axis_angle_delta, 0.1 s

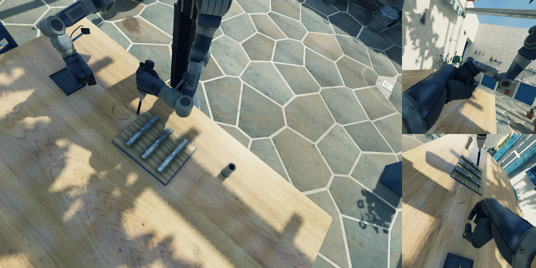R 433 -117 94, 0 0 -100, 14 99 0, 2, tips 18 35 107, 19 59 108, 6 44 74, -10 40 66, -21 39 60. L 292 82 243, -40 -86 -32, -70 51 -50, 0, tips 36 -63 102, 20 -35 71, 5 -34 71, -9 -30 67, -21 -29 65. Base. Camera 662 555 907, -42 -15 -89, -63 76 17

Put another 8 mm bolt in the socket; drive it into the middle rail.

right position: 0.0 0.0 0.0; rotation: -0.12 0.96 0.24 0.2; gripper: 0.1; thumb: 0.0 0.0 0.0; index: 0.0 0.0 0.0; middle: 0.0 0.0 0.0; ring: 0.0 0.0 0.0; little: 0.0 0.0 -0.1
left position: 1.3 4.4 2.4; rotation: -0.39 0.73 0.57 12.0; thumb: -0.2 -0.2 -0.1; index: 0.2 -0.9 -1.4; middle: 0.0 -0.9 -1.3; ring: -0.1 -1.1 -1.5; little: 0.0 -1.2 -2.0
base: 0.0 0.0 0.0
